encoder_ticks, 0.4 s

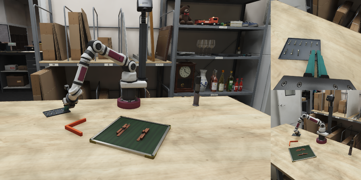R joints 52 58 99 -83 65 -46, 92 -420 782, -65 -39 -65, -51 86 -1, 6. Camera 1264 -126 1212, -96 13 -25, 13 99 2
2645,2703,3173,1098,2787,1528,6

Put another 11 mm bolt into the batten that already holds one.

2589,2642,3136,1234,2850,1607,0
